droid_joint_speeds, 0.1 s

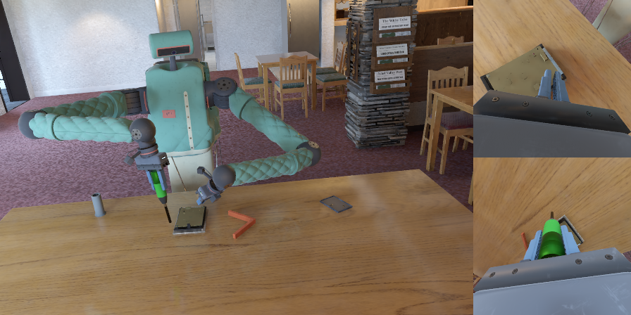R joints 97 33 -93 102 -86 81 -81, 785 -27 233, 9 13 -99, -50 -85 -16, 35. L joints 53 44 -60 109 109 -89 100, 624 98 69, -48 -51 -71, -67 74 -8, 6. Torso joints 597. Base. Camera 2023 221 828, -92 3 -38, 6 100 -8

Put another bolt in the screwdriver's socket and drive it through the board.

[0.00, -0.08, 0.09, -0.05, -0.07, -0.27, 0.06, 1.00, -0.04, 0.38, 0.10, 0.28, -0.11, -0.10, -0.54, 0.91, 0.014, 0.000, 0.000, 0.00]
